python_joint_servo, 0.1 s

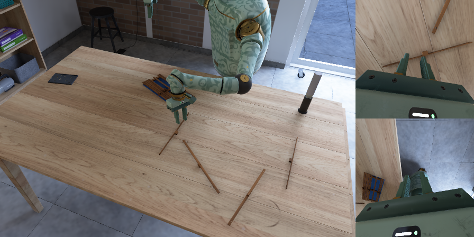R joints 122 60 -88 104 153 -133 -58, 490 -320 267, 1 0 -100, -45 -89 0, 27. L joints 70 55 -51 85 110 -132 -6, 545 444 66, -5 18 -98, 96 28 0, 30. Torso joints 217. Base. Camera 863 1333 948, -23 -69 -68, -95 31 1
right.servo_j([2.130, 1.049, -1.527, 1.810, 2.667, -2.328, -1.021])
right.gripper.move(0.027)
left.servo_j([1.223, 0.966, -0.888, 1.477, 1.913, -2.302, -0.098])
left.gripper.move(0.030)
torso.move(0.217)
base.move(0.000, 0.000, 0.000)

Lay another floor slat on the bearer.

right.servo_j([2.128, 1.051, -1.525, 1.810, 2.666, -2.326, -1.024])
left.servo_j([1.243, 0.964, -0.875, 1.405, 1.935, -2.271, -0.029])
